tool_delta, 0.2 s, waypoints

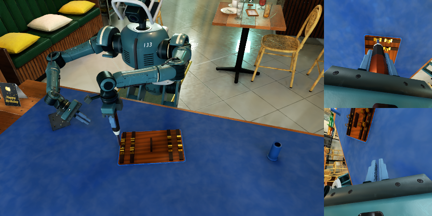R -413 843 908, 77 61 -19, -60 58 -55, 7. L -224 697 744, 0 100 1, 9 -1 100, 30. Base. Camera 1663, -2 64 76, 100 3 0

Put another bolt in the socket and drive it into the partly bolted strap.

R476511472487491542501 L490486514500500500470
